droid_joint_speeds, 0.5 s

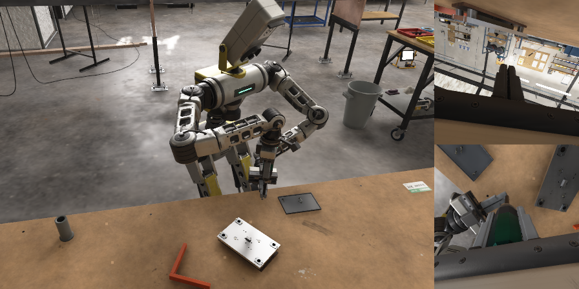R joints 86 45 -75 113 91 -101 37, 401 -160 210, 2 2 -100, 53 -85 0, 35. L joints 68 6 -123 103 -36 -66 -64, 393 -153 89, 70 -70 -12, 71 71 0, 2. Torso joints 375. Base. Camera 944 -883 925, -62 55 -57, 65 76 2

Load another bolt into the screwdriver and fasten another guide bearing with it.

[0.02, -0.01, 0.01, 0.00, 0.02, -0.02, 0.01, 0.77, 0.00, 0.00, 0.00, 0.00, 0.00, 0.00, 0.00, 1.00, 0.000, 0.000, 0.000, 0.000]
